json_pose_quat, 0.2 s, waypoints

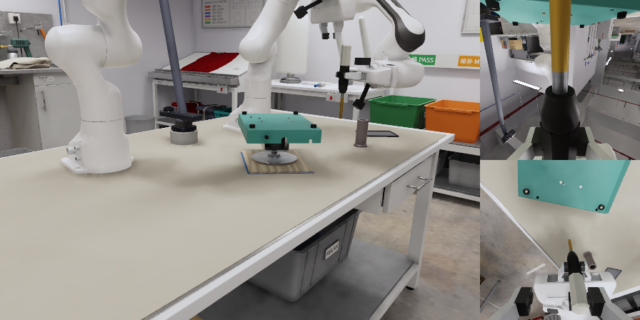R 500 120 378, 6 7 -100, -83 56 -1, 55. L 513 197 263, -52 -86 0, 86 -52 0, 28. Camera 1067 -962 345, -61 74 -28, 77 64 2
{"right": {"position": [0.500, 0.120, 0.378], "rotation": [0.042, -0.468, 0.883, 0.019], "gripper": 0.055}, "left": {"position": [0.513, 0.197, 0.263], "rotation": [0.347, 0.614, 0.349, -0.617], "gripper": 0.028}}

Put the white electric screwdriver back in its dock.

{"right": {"position": [0.500, 0.121, 0.378]}, "left": {"position": [0.511, 0.247, 0.267], "rotation": [0.361, 0.606, 0.362, -0.609], "gripper": 0.001}}
